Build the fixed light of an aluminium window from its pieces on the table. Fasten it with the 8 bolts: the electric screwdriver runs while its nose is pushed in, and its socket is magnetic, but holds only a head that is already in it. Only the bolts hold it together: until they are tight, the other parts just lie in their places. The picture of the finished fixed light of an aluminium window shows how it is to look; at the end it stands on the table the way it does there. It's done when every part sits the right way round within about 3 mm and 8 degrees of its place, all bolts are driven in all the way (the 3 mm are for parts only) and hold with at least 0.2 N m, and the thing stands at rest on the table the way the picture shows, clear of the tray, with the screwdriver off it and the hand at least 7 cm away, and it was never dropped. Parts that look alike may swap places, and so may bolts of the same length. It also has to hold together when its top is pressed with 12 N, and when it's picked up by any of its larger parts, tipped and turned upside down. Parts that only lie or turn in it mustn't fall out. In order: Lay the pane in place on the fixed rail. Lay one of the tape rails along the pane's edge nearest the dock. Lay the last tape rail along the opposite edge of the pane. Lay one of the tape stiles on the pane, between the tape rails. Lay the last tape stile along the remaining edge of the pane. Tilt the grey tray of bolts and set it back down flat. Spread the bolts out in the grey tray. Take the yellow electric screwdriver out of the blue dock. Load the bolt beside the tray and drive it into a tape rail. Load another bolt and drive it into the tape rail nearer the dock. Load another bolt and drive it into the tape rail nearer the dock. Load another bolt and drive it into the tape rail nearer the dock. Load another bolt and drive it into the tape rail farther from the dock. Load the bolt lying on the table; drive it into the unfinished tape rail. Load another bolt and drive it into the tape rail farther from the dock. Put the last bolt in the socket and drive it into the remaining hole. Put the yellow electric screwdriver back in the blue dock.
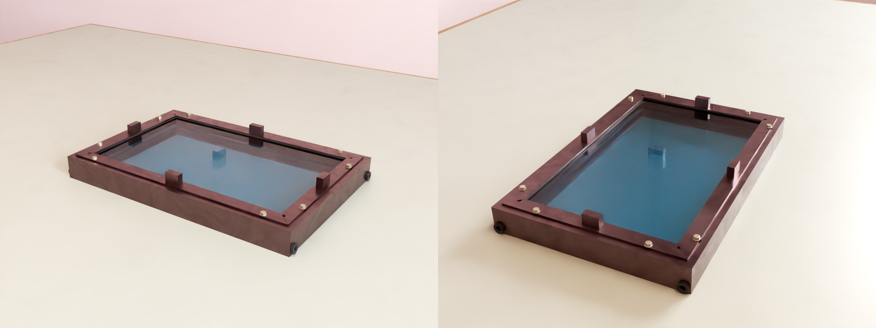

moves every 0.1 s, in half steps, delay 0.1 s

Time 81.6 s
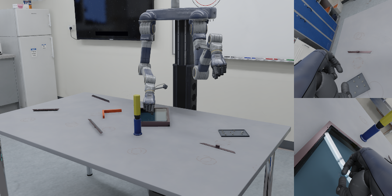C514 R507641712500600494495494400000t517536606i519554608m507544570r490540561l479540555e496584818 L593575656500600500503500600013t518473606i517433608m506456574r490460566l479461560e587578735

Rm500500497l500500498
Rm500500497r500501497l500500498
Rm500500497l500500498
Rm500500497
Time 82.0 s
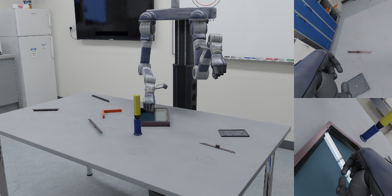C514 R507641712500600494495494400000t518536606i519554608m507544566r490540558l479540553e496584818 L593575656500600500503500600013t518473606i517433608m506456574r490460566l479461560e587578735

Rm500501498r500501499l500501499
R500496503m500501498
R500490503r499501499
R501478502499498498500r499501499l500501499
R507464499
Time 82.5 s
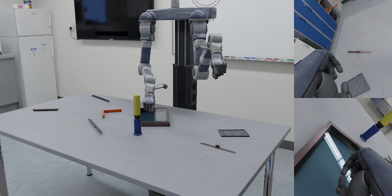C514 R507640712500600495495495400000t518536606i519554608m507545563r490542557l479541552e496584818 L593575656500600500503500600013t518473606i517433608m506456574r490460566l479461560e587578735

R514454501r500501499
R521450503
R525448502
R527446501
